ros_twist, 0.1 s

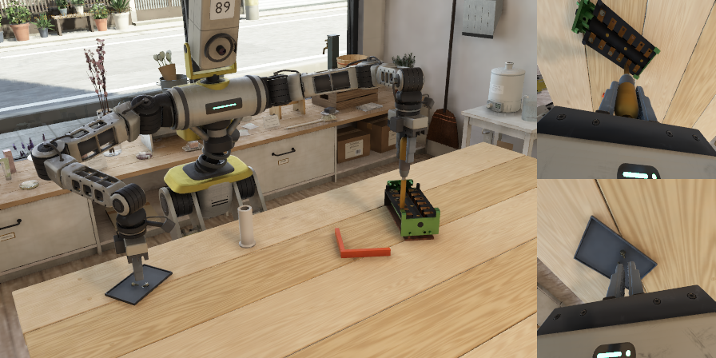R 385 -384 51, -9 -2 -100, 99 -14 -8, 8. L 511 348 232, 1 -1 -100, 100 -10 1, 30. Base. Camera 1512 -602 760, -81 43 -40, 48 87 -5

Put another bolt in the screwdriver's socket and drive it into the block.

right_twist: {linear: {x: 0.000, y: 0.000, z: 0.000}, angular: {x: 0.00, y: 0.00, z: 0.00}}
right_gripper: {position: 0.009}
left_twist: {linear: {x: 0.002, y: -0.006, z: 0.000}, angular: {x: 0.00, y: 0.00, z: 0.00}}
left_gripper: {position: 0.020}
cmd_vel: {linear: {x: 0.000, y: 0.000}, angular: {z: 0.00}}
